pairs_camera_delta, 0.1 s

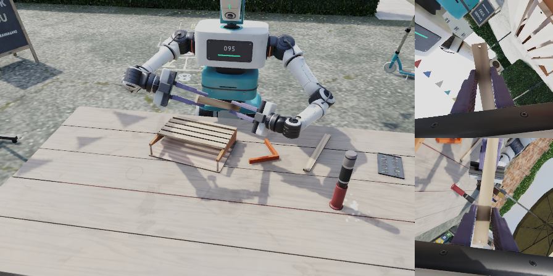R -15 -137 1204, 95 31 5, 31 -94 -16, 29. L 106 -124 1358, -78 -35 52, -30 94 17, 25. Base. Camera 875, 0 -83 -56

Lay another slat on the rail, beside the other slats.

R: position x=+0 y=+0 z=+0 rotation rx=+0.0 ry=+0.0 rz=-0.1 grip=+15 | L: position x=+0 y=+0 z=+0 rotation rx=+0.0 ry=-0.1 rz=+0.0 grip=-10
